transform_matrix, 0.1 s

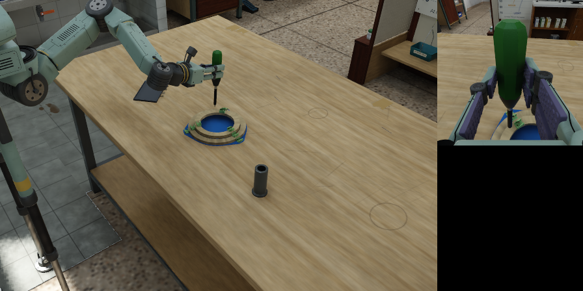R 791 -261 199, 96 10 -27, 10 -99 0, 33. Base. Camera -43 -1311 927, 49 61 -62, 78 -63 0
matrix: 0.266 0.103 0.959 0.791 0.030 -0.995 0.099 -0.261 0.964 0.003 -0.267 0.199; gripper: 0.033
base: 0.000 0.000 0.000

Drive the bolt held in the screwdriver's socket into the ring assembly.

matrix: 0.206 0.112 0.972 0.788 0.026 -0.994 0.109 -0.264 0.978 0.003 -0.207 0.199; gripper: 0.020
